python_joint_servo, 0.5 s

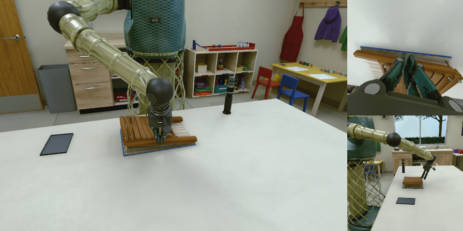R joints 80 16 71 70 105 79 -129, 764 13 74, -34 0 -94, 0 -100 0, 6. Torso joints 797. Base. Camera 1463 4 517, -89 8 -45, 8 100 2
arm.servo_j([1.394, 0.283, 1.245, 1.230, 1.828, 1.372, -2.252])
arm.gripper.move(0.006)
torso.move(0.797)
base.move(0.000, 0.000, 0.000)

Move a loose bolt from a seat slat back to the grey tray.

arm.servo_j([1.402, 0.286, 1.247, 1.239, 1.831, 1.378, -2.248])
arm.gripper.move(0.000)
